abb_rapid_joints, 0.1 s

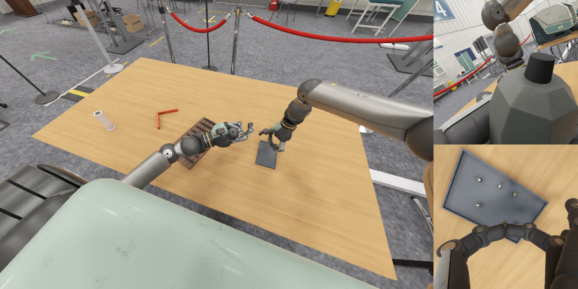R joints 91 18 -107 72 -70 12 110, 595 -87 47, -6 11 -99, 81 59 2, 0, tips 0 -8 129, 23 82 143, 0 6 131, -23 86 142. L joints -5 32 -17 124 -21 7 92, 505 35 239, 58 -79 19, -63 -58 -51, 0, tips 0 -2 138, 23 33 50, 0 16 75, -23 33 49. Torso joints 681. Base. Head 20 55. Camera 122 25 637, 54 20 -82, 35 -94 0
T_ROB_R: MoveAbsJ [90.6,17.7,-107.0,72.3,-70.4,11.8,109.7], vmax, fine, tool0;
T_ROB_R: g_MoveTo 0.0;
T_ROB_R: Set_thumb [0.0,-8.4,128.6];
T_ROB_R: Set_index [23.0,82.2,143.1];
T_ROB_R: Set_middle [0.0,6.3,130.9];
T_ROB_R: Set_ring [-23.0,86.0,141.9];
T_ROB_L: MoveAbsJ [-4.9,32.0,-17.1,124.2,-21.1,7.5,92.4], vmax, fine, tool0;
T_ROB_L: g_MoveTo 0.0;
T_ROB_L: Set_thumb [0.0,-1.6,137.7];
T_ROB_L: Set_index [23.0,32.8,49.7];
T_ROB_L: Set_middle [0.0,16.3,75.1];
T_ROB_L: Set_ring [-23.0,33.3,49.1];
Set_torso [681.3];
Set_base [0.0,0.0,0.0];
Set_head [20.3,54.9];

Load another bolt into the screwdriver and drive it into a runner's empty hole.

T_ROB_R: MoveAbsJ [94.4,13.8,-108.7,74.7,-71.8,15.8,100.4], vmax, fine, tool0;
T_ROB_R: Set_thumb [0.0,-5.8,127.4];
T_ROB_R: Set_index [23.0,83.0,142.6];
T_ROB_R: Set_middle [0.0,1.2,127.8];
T_ROB_R: Set_ring [-23.0,90.7,137.9];
T_ROB_L: MoveAbsJ [-8.7,32.4,-23.8,129.3,-19.1,3.2,71.1], vmax, fine, tool0;
T_ROB_L: Set_thumb [0.0,-8.2,134.9];
T_ROB_L: Set_index [19.0,-12.2,20.7];
T_ROB_L: Set_middle [4.0,-10.8,20.2];
T_ROB_L: Set_ring [-19.0,-13.7,19.2];
Set_torso [675.1];
Set_base [-0.2,0.2,0.0];
